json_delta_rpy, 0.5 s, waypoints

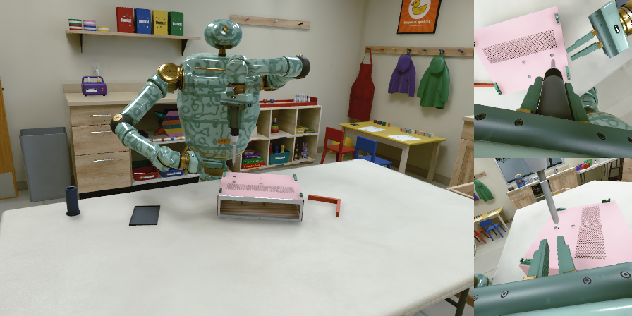R 440 -94 168, -3 99 -17, 100 2 -7, 14. L 448 -34 324, 1 0 -100, -71 -70 -1, 33. Base. Camera 1702 -395 600, -92 27 -30, 27 96 4

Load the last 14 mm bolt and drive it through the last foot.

{"right": {"position": {"x": -16.7, "y": -75.8, "z": 15.7}, "rotation": {"roll": -32.3, "pitch": 9.6, "yaw": -9.3}}, "left": {"position": {"x": 60.8, "y": 67.5, "z": -8.7}, "rotation": {"roll": -0.4, "pitch": -0.3, "yaw": 0.1}, "grip": 0.00}}
